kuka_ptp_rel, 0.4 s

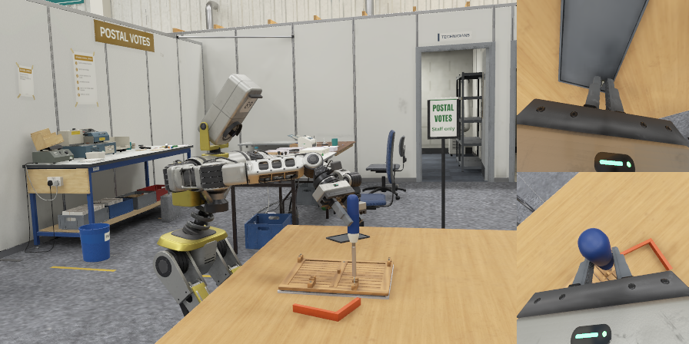R joints 97 29 -91 65 -124 67 -120, 707 -238 216, 70 -20 -69, -28 -96 -1, 33. L joints 69 76 -80 98 -97 81 -89, 407 415 20, 0 1 -100, -93 37 1, 11. Torso joints 312. Base. Camera 1326 -1593 529, -56 82 -12, 83 56 -4

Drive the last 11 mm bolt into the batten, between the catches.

R: PTP_REL {A1 -0.36, A2 0.10, A3 -0.15, A4 0.07, A5 -0.25, A6 -0.36, A7 0.24}
R: GRIP(23.5)
L: PTP_REL {A1 -0.53, A2 0.08, A3 -0.14, A4 -0.14, A5 0.09, A6 -0.84, A7 -0.02}
